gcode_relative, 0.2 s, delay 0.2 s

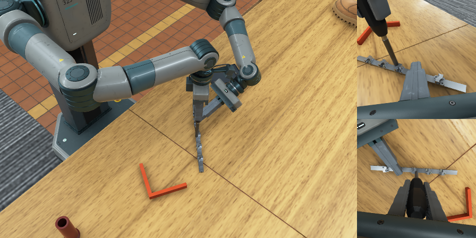R 662 8 153, 0 0 -100, 62 -79 0, 28. L 627 58 37, -29 -81 -51, -94 34 0, 0. Base. Camera 1058 -569 1020, -39 47 -79, 76 65 0

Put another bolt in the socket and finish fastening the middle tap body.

T1 G91 G1 X-0.3 Y0.6 Z4.2 A0.0 B0.0 C0.0 S19.5
T2 G91 G1 X0.3 Y0.0 Z-0.3
